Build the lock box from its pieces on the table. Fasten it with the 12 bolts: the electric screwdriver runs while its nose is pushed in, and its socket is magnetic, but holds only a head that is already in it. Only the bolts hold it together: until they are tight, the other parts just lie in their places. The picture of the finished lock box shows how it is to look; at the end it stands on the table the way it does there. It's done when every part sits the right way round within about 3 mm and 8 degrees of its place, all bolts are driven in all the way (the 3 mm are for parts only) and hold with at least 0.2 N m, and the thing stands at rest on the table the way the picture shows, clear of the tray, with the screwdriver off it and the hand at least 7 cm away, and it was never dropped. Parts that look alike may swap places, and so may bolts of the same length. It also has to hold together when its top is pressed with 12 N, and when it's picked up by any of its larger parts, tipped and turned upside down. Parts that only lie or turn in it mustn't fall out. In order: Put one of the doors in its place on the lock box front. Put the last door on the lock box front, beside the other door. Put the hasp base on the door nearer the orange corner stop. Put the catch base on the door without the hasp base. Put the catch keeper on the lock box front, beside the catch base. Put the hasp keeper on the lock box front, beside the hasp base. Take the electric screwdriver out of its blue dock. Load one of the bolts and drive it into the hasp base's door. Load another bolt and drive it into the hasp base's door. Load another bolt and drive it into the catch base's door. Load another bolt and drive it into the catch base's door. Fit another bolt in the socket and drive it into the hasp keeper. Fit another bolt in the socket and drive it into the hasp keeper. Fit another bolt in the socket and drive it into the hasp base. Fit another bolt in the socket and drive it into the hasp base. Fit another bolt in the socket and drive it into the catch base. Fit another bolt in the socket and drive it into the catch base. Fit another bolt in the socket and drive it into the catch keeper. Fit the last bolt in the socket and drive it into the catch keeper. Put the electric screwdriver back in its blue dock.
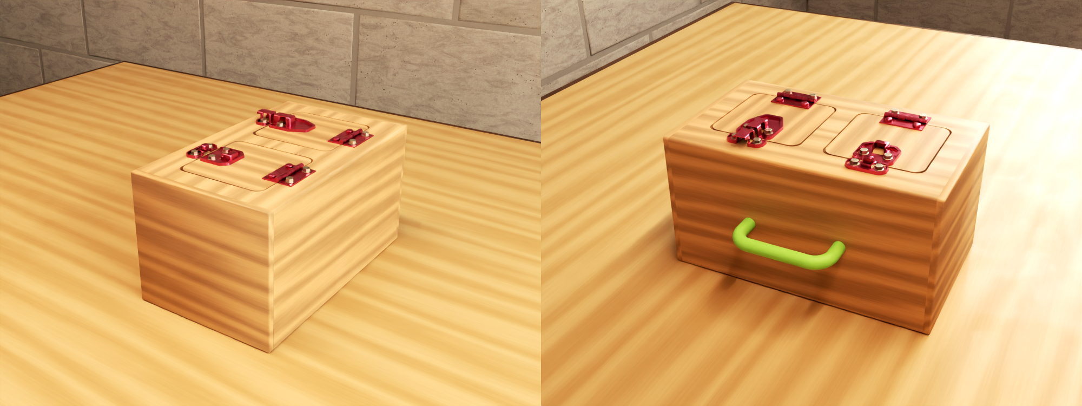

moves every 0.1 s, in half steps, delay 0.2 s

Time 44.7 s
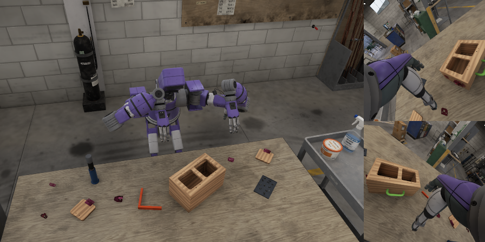C540 R485768539500600500523500403096t515488623i521606624m504606625r487607622e414750540 L575756547500600500478500597096t515512623i521394624m504394625r487393622e606763606

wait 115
R500496500 L500496500
R500484500 L500484500e498486501
R499470503 L499470503e499470503
R499458503 L499458503e498458505
R500448500e499452507 L501446502e497448504
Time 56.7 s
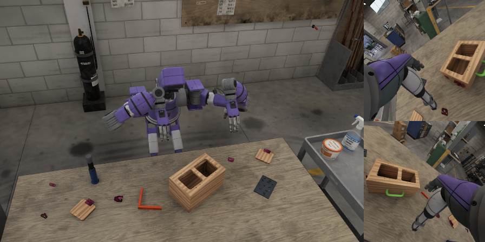C540 R485764539500600500523500403096t515488623i521606624m504606625r487607622e414747541 L575753547500600500478500597096t515512623i521394624m504394625r487393622e605760606

R500440500498500501500e501446506 L500438500497500499500e495442504
R500436500e501442506 L500436500e495438504
R500434500e499440507 L500436500500500500500e495438504
R500442500e498444505 L500442500e495442503
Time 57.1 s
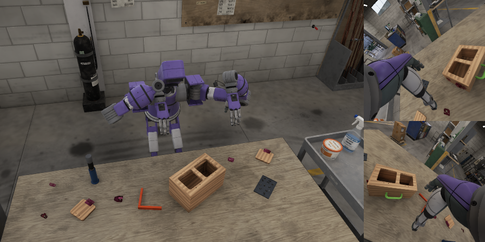C540 R485751539500600499523499403096t515488623i521606624m504606625r487607622e414735543 L575740547501600499478501597096t515512623i521394624m504394625r487393622e604748607

R500450500e497450504 L500450500e496450502
R500462500e498462501 L499460498e496460502
R502476499502500499500 L501476497
R501492497 L501494497
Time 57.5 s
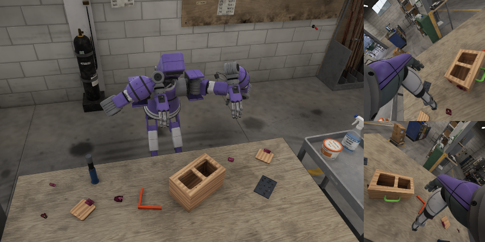C540 R485740539500600499523499403096t515488623i521606624m504606625r487607622e414724545 L575728547501600499478501597096t515512623i521394624m504394625r487393622e603737607

L501502497502500499500
L500498500
hold
R500500500
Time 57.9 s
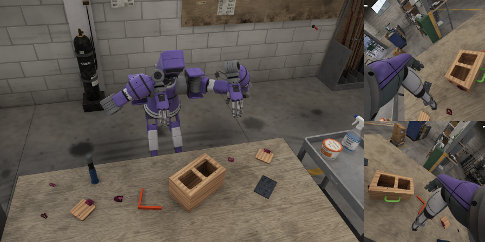C540 R485739539500600500523500403096t515488623i521606624m504606625r487607622e414724545 L575728546501600500478500597096t515512623i521394624m504394625r487393622e603736607

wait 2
R501500502
R504502505503500496500
R511508508509498491500
R516514515516496488500
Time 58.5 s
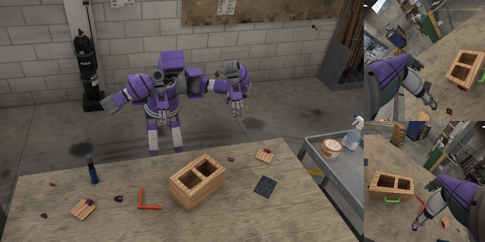C540 R485739539500600500523500403096t515488623i521606624m504606625r487607622e414724545 L575728547501600500478500597096t515512623i521394624m504394625r487393622e603736607

R524518522523494483500e492518497
R529518529529494478500
R531518538537494472500e486530498
R535516548544494466500
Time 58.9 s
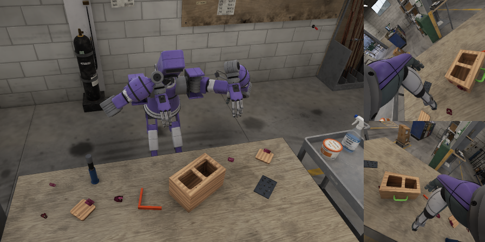C540 R490742544510598514526511404096t515488623i521606624m504606625r487607622e413729544 L575728546501600500478500597096t515512623i521394624m504394625r487393622e603736607

R538508557553496462500e483542497
R538496564563498460500
R534480564569502459500e478548501
R532464564579504457500e476552505 Le501498502
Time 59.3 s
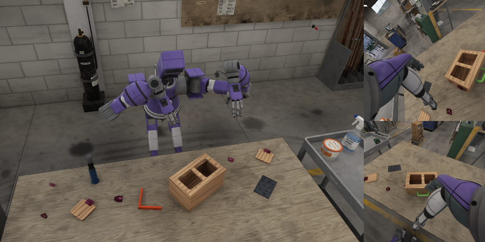C540 R498744556533582547536536414096t515488623i521606624m504606625r487607622e410738543 L575728547501600500478500597096t515512623i521394624m504394625r487393622e603736607

R524442557587508455500
R515422542596510455500e473558513
R505408520606512457500
R492394493616514459500e470562521
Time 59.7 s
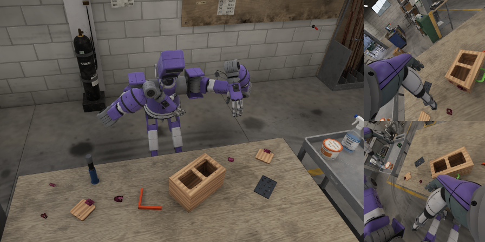C540 R505732571554527580550566444096t515488623i521606624m504606625r487607622e405749545 L575728547501600500478500597096t515512623i521394624m504394625r487393622e603736607

R480394461622516463500
R467398425627516465500e465560529
R452414392632516465500
R436434373630514466500e459550539
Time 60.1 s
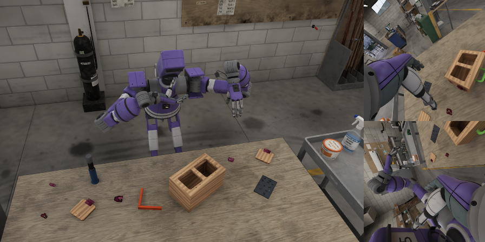C540 R503707566558445559568574502096t515488623i521606624m504606625r487607622e398762550 L575728547501600500478500597096t515512623i521394624m504394625r487393622e603736607

R421452378619514467500
R414470390607516470500
R411494398605518473500
R414526401603520479500
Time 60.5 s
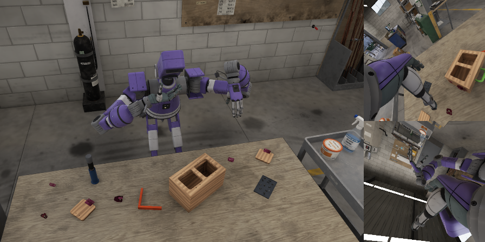C540 R488692537542411481584530545096t515488623i521606624m504606625r487607622e389770559 L575728546501600500478500597096t515512623i521394624m504394625r487393622e603736607

R410560387605520480500e450504559
R395590370608520476500e462516555
R387614372606518473500e469522552
R386626392601518471500e471518551
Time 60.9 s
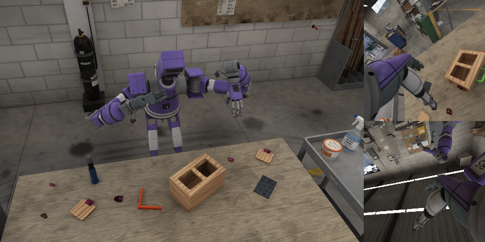C540 R468701511523447418591481537096t515488623i521606624m504606625r487607622e378771571 L575727547501600500478501597096t515512623i521394624m504394625r487393622e603736607

R391626423595518471500e474510549
R399628448590518471500e477504546
R412620472584516472500e479500541
R423612492578514473500
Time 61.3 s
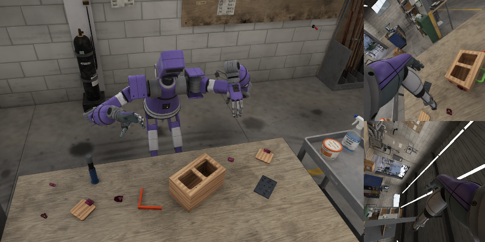C540 R443730489507514401585448499096t515488623i521606624m504606625r487607622e372773582 L575728547501600500478500597096t515512623i521394624m504394625r487393622e603736607

R435598506570514476500e482490533
R445586519567512478500
R455572527561510478500e486486526
R464558532552508480500e487482524
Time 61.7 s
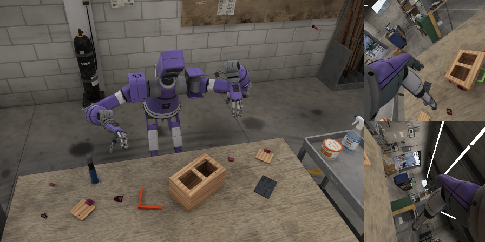C540 R427756489506564423572444459096t515488623i521606624m504606625r487607622e368771589 L575728547501600500478500597096t515512623i521394624m504394625r487393622e603736607

R471546533547506483500
R479536532540504486500e491482513
R484528527534502488500
R489520525529502491500e493482508
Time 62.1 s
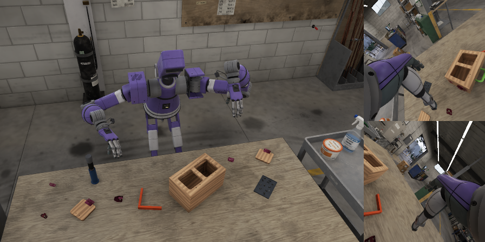C540 R420769497514587452562455436096t515488623i521606624m504606625r487607622e366769594 L575728547501600500478500597096t515512623i521394624m504394625r487393622e603736607

R492514521523502492500
R494510516517502494500e496488506
R496506511512500497500
hold
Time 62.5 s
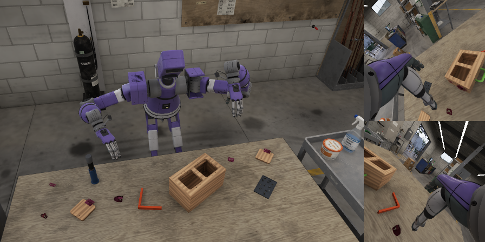C540 R418773503520593470558464427096t515488623i521606624m504606625r487607622e365766595 L575728547501600500478500597096t515512623i521394624m504394625r487393622e603735607

R500502500
hold
R500500500
hold
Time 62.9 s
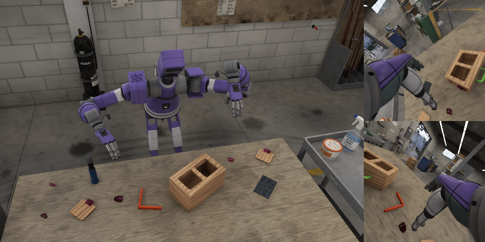C540 R418774504521594473558466426096t515488623i521606624m504606625r487607622e365766595 L575728547501600500478500597096t515512623i521394624m504394625r487393622e603735607

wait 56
Ri499500500m500487500r500495501
Ri497500500m500461491r500472499
Ri495500500m501443468r501440477
Ri495500500m502453453r502441452
Rm502476459r504465447
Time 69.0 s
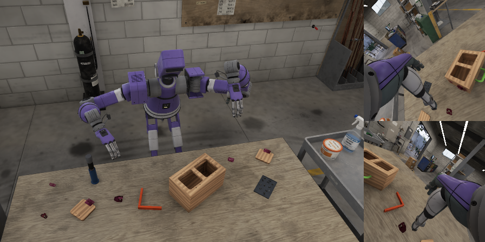C540 R418774504521594473558466426083t515488623i518606624m504568616r486575619e365766595 L575728547501600500478500597096t515512623i521394624m504394625r487393622e603735607

Rr502491466
hold
Rr500500497
hold
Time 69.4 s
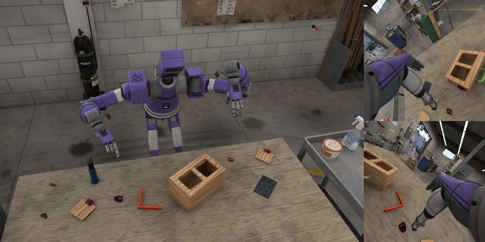C540 R418774504521594473558466426072t515488623i515605624m506544575r490540567e365766595 L575728547501600500478500597096t515512623i521394624m504394625r487393622e603735607

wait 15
Re503512496
Re510534489
Re520552482
Re528558476
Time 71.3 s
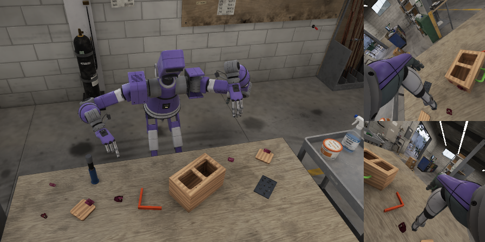C540 R418774504521594473558466426072t515488623i515606624m506544575r490540566e366769594 L575728547501600500478500597096t515512623i521394624m504394625r487393622e603736607

R500500500e536560472
Re541560470
Re548558465
Re550554461
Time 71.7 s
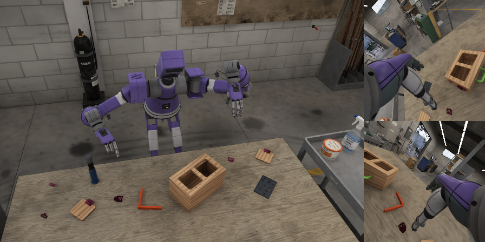C540 R418774504521594473558466426072t515488623i515606624m506544575r490540566e373782588 L575728547501600500478500597096t515512623i521394624m504394625r487393622e603736607

Re548544465
hold
hold
hold
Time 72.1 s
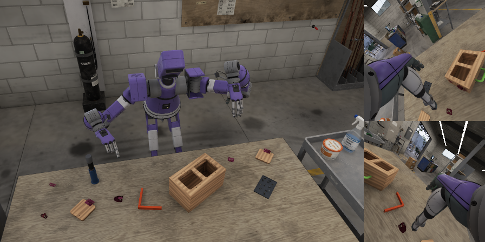C540 R418774504521594473558466426072t515488623i515606624m506544575r490540566e382791582 L575728546501600500478500597096t515512623i521394624m504394625r487393622e603736607

hold
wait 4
R504496500t500505502i500489502
R513490500t500511502i500483500
R528482503504496503500t500512501i500484497
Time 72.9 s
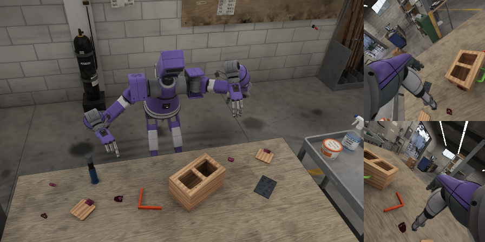C540 R418774504521594473558466426070t515488623i515603624m506544575r490540566e382790582 L575728547501600500478500597096t515512623i521394624m504394625r487393622e603736607

R546474505506494504500t500512500i500488490
R564470505507492506500i501490484e507468457
R582472506508490507500i500496493
R593478505508488507500i500497493
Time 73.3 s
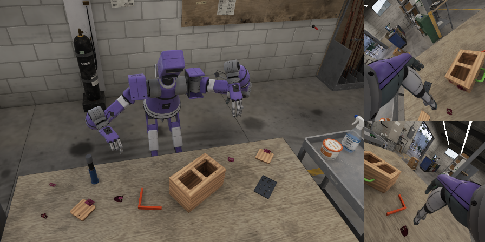C540 R428769505519596478562471427044t515504626i515582616m506544575r490540566e382785576 L575728547501600500478500597096t515512623i521394624m504394625r487393622e603736607

R600488506510488507500t500504494
R596506506510488507500t500510486
R584528505508488507500t501513489i500498500m500500499r500500499
R569550506508488507500t501516499i502489497m500500497r500500497
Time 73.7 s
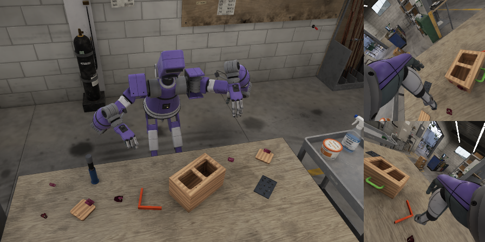C540 R448767507514598486570480431037t516509619i516579609m506544575r490540566e389779563 L575728547501600500478500597096t515512623i521394624m504394625r487393622e603736607

R555568505509488509500t501522499i503480492e534532493
R546584503509488509500t502523497i504480491m500500497r500500497
R540592501506488508500t499491492i498510502m500500502r500500502
R534592502506490508500
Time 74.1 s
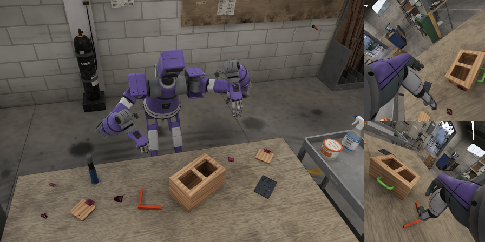C540 R461780508508599493577489437005t517532614i519561602m506544572r490540563e396785561 L575728547501600500478500597096t515512623i521394624m504394625r487393622e603736607

R527576501506492508500m500500502
R521558501505494506500m500500501
R513538500502496504500t500498499
R507522501501496502500
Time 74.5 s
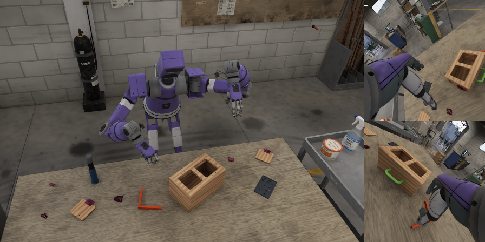C540 R467797508503600498581497441030t516515608i516578608m506544574r490540566e399791563 L575728547501600500478500597096t515512623i521394624m504394625r487393622e603736607

hold
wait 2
R500500500
hold
hold
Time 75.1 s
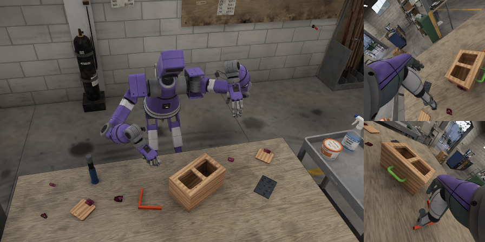C540 R468800509502600499582498443031t516515608i516578608m506543574r490540566e400792563 L575728547501600500478500597096t515512623i521394624m504394625r487393622e603736607

Re483482497
Re467464495
Re463456495
Re468458497
hold
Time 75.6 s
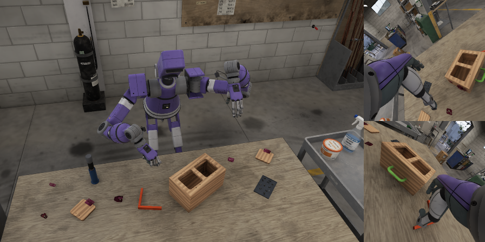C540 R468800509502600499582498443031t516515608i516578608m506543574r490540566e394785563 L575728547501600500478500597096t515512623i521394624m504394625r487393622e603736607

hold
hold
hold
hold
hold
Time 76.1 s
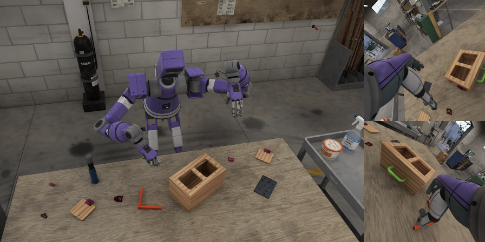C540 R468800509502600499582498443031t516515608i516578608m506543574r490540566e392783563 L575728547501600500478500597096t515512623i521394624m504394625r487393622e603736607

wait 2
B500497500
B501493500
B502490500
B502487500
B503484500
B503481500
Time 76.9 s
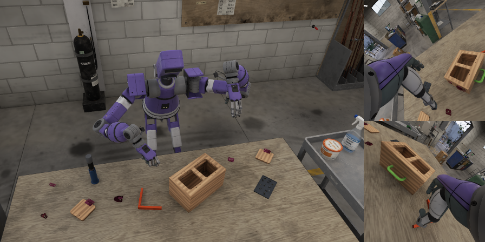C540 R465800507502600499582498443031t516515608i516578608m506543574r490540566e389783561 L572728545501600500478500597096t515512623i521394624m504394625r487393622e599736605

R499500498 B504478500
B504475500
B504473500
B505470500
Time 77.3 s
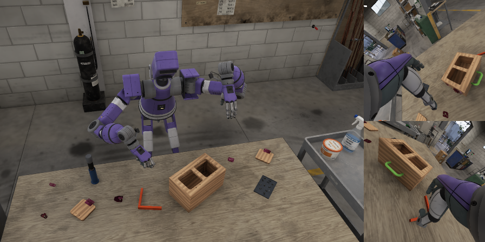C540 R457800504502600499582498443031t516515608i516578608m506543574r490540566e380783557 L564728542501600500478500597096t515512623i521394624m504394625r487393622e591736602

B505468499
B505466499
B506465500
B506464500
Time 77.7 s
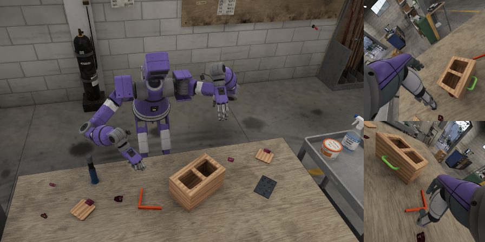C540 R444800499502600499582498443031t516515608i516578608m506543574r490540566e367783552 L551728537501600500478500598096t515512623i521394624m504394625r487393622e578736596

B506462500
B506461500
B507461500
B507460500
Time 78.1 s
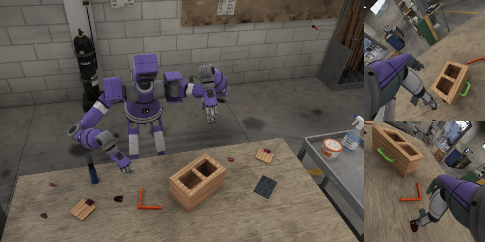C540 R429800493502600499582498443031t516515608i516578608m506543574r490540566e352783546 L536728531501600500478500598096t515512623i521394624m504394625r487393622e562736590

B507460500
B506461500
B506462499
B506463499
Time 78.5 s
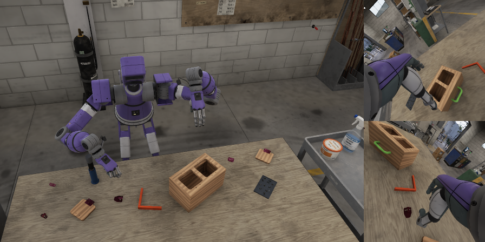C540 R413800486502600499582498443031t516515608i516578608m506543574r490540566e336783540 L520728524501600500478500598096t515512623i521394624m504394625r487393622e546736584

B506464500
B506465500
B505466500
B505469500
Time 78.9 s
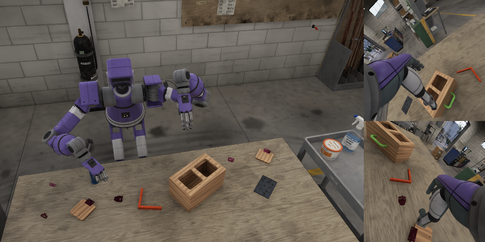C540 R398800480502600499582498443031t516515608i516578608m506543574r490540566e320783534 L505728518501600500478500598096t515512623i521394624m504394625r487393622e531736577

B505471500
B504474500
B504476500
B504479500
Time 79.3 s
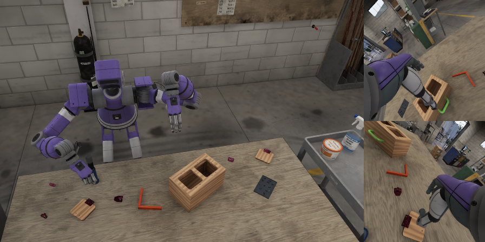C540 R385800475502600499582498443031t516515608i516578608m506543574r490540566e308783529 L492728513501600500478500598096t515512623i521394624m504394625r487393622e519736573

B503481500
B502484500
B502487500
B502491500
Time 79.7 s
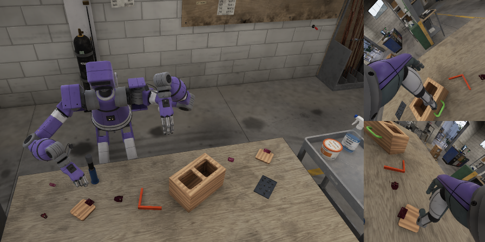C540 R376800472502600499582498443031t516515608i516578608m506543574r490540566e301783526 L484728509501600500478500598096t515512623i521394624m504394625r487393622e511736570

B501495500
hold
hold
hold
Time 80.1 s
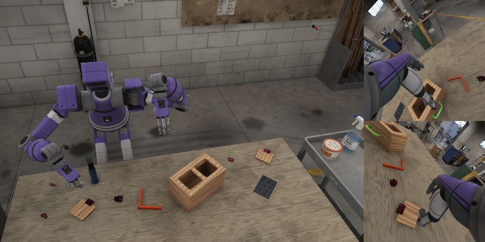C540 R373800470502600499582498443031t516515608i516578608m506543574r490540566e298783525 L481728508501600500478500598096t515512623i521394624m504394625r487393622e509736568

hold
hold
hold
hold
hold
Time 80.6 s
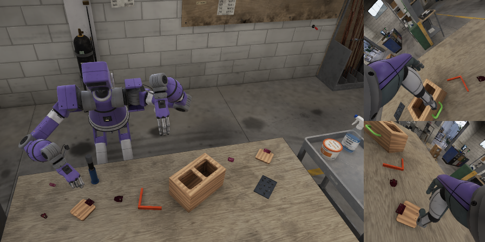C540 R373800470502600499582498443031t516515608i516578608m506543574r490540566e298783525 L481728508501600500478500598096t515512623i521394624m504394625r487393622e509736568

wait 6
R500504500
R500512500
R500524500
R499540498
R501556497
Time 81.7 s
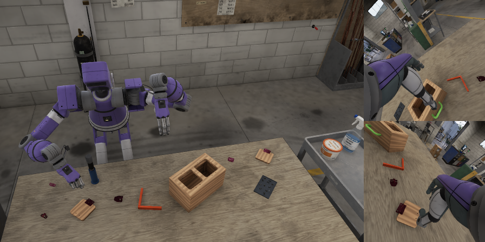C540 R373803470502600499582498443031t516515608i516578608m506543574r490540566e298784526 L481728508501600500478500598096t515512623i521394624m504394625r487393622e509736568

R500574496
R501584497
R499588498
R499578498
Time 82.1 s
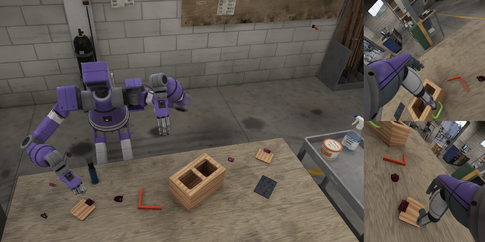C540 R373818470502600499582498443031t516515608i516578608m506543574r490540566e298789530 L481728508501600500478500598096t515512623i521394624m504394625r487393622e509736568

R497568499
R498548496
R499534498
R500520500
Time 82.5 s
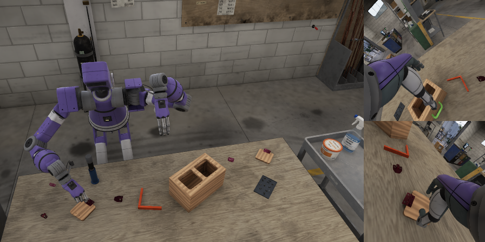C540 R373832469502600499582498443031t516515608i516578608m506543574r490540566e299794533 L481728508501600500478500598096t515512623i521394624m504394625r487393622e509736568

R500508500
hold
R500500500
hold
hold
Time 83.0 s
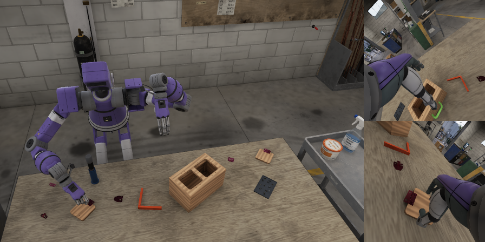C540 R373835469502600499582498442031t516515608i516578608m506543574r490540566e299795534 L481728508501600500478500598096t515512623i521394624m504394625r487393622e509736568

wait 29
Rt499497503i499503504
R506504504500498500500
R512510508500496500500
R519518513500496500500
R526524519500494500500
R531526523500492500500
